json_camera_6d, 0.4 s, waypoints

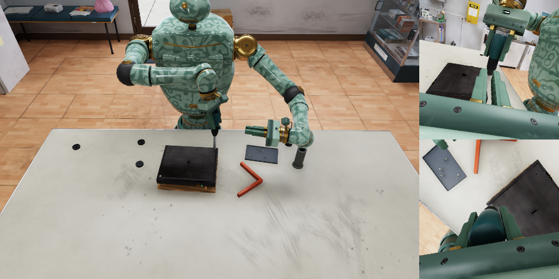R 25 -67 1214, 21 80 56, -54 57 -61, 37. L 153 -38 1185, -98 -13 14, 19 -67 72, 9. Base. Camera 991, 0 -74 -68
{"right": {"position": [0.025, -0.067, 1.214], "rotation": [0.811, 0.170, -0.560, -0.544, 0.571, -0.615], "gripper": 0.037}, "left": {"position": [0.153, -0.038, 1.185], "rotation": [0.002, -0.731, -0.682, 0.191, -0.669, 0.718], "gripper": 0.009}, "base": [0.000, 0.000, 0.000]}

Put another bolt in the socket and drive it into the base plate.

{"right": {"position": [0.025, -0.064, 1.217], "rotation": [0.812, 0.171, -0.558, -0.544, 0.568, -0.617], "gripper": 0.000}, "left": {"position": [0.153, -0.037, 1.185], "rotation": [-0.006, -0.731, -0.682, 0.194, -0.670, 0.716], "gripper": 0.010}, "base": [0.000, 0.000, 0.000]}
